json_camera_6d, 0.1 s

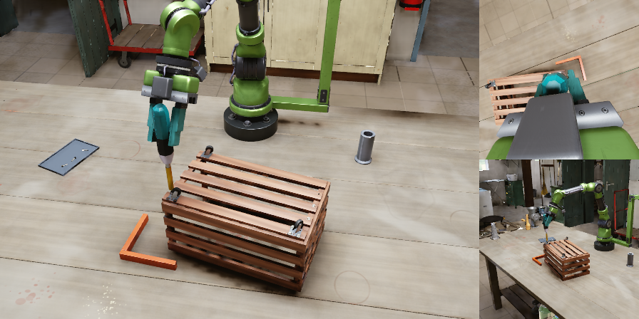R -146 -43 889, -16 97 16, -94 -20 28, 34. Camera 805, -1 -79 -61
{"arm": {"position": [-0.146, -0.043, 0.889], "rotation": [-0.303, 0.103, -0.947, -0.939, -0.203, 0.279], "gripper": 0.034}}

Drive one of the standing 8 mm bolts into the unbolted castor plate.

{"arm": {"position": [-0.147, -0.042, 0.887], "rotation": [-0.304, 0.102, -0.947, -0.938, -0.204, 0.279], "gripper": 0.000}}
